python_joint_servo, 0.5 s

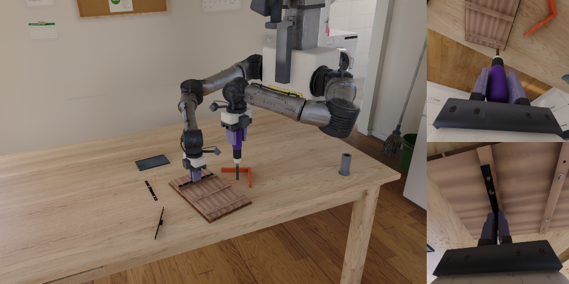R joints 81 11 -102 71 86 -74 -115, 584 -15 48, 0 0 -100, 5 100 0, 7. L joints 90 40 -77 100 93 -102 -28, 530 185 276, 0 -1 -100, -100 -2 0, 34. Torso joints 435. Base. Camera 1201 984 763, -52 -73 -43, -80 60 -4
right.servo_j([1.419, 0.193, -1.781, 1.245, 1.498, -1.294, -2.015])
right.gripper.move(0.007)
left.servo_j([1.567, 0.690, -1.351, 1.748, 1.615, -1.780, -0.486])
left.gripper.move(0.034)
torso.move(0.435)
base.move(0.000, 0.000, 0.000)

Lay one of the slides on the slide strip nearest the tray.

right.servo_j([1.404, 0.182, -1.782, 1.220, 1.491, -1.284, -2.027])
right.gripper.move(0.000)
left.servo_j([1.568, 0.689, -1.350, 1.746, 1.616, -1.781, -0.487])
left.gripper.move(0.001)
